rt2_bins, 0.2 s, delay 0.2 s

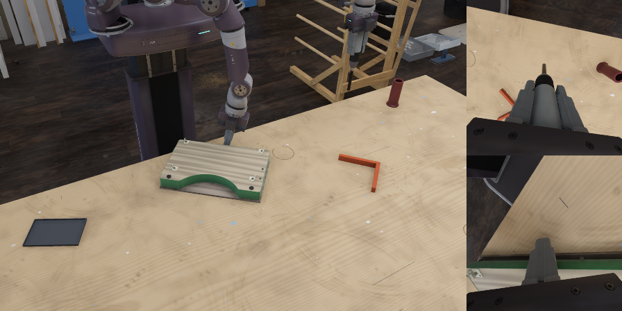R 282 84 36, -10 -18 -98, 62 76 -21, 0. L 319 551 284, 0 0 -100, 0 100 0, 32. Base. Camera 1332 -429 899, -70 36 -62, 46 89 -1

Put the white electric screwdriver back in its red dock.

0 131 126 128 128 128 128 255 128 128 128 128 128 128 196 128 128 128
